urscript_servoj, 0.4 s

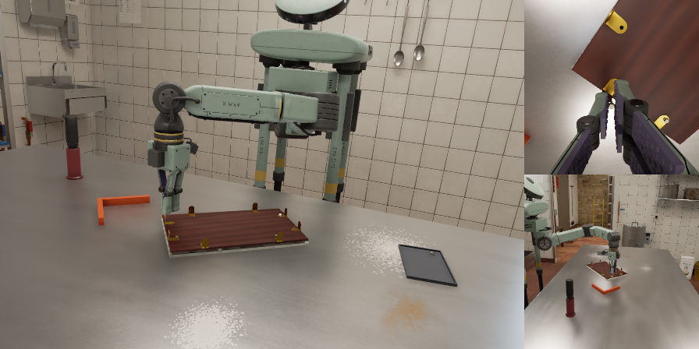R joints -31 103 88 88 78 92 137, 771 -133 62, 1 1 -100, 24 97 1, 5. Torso joints 545. Base. Camera 1493 331 403, -91 -30 -29, -34 94 8
servoj([-0.5381, 1.8005, 1.5406, 1.5316, 1.3581, 1.6089, 2.3848])
rq_move(244)
set_torso([0.545])
set_base([0.000, 0.000, 0.0000])

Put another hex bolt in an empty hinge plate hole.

servoj([-0.5511, 1.7815, 1.5283, 1.5223, 1.3478, 1.6141, 2.4994])
rq_move(254)
set_base([0.000, 0.000, 0.0002])
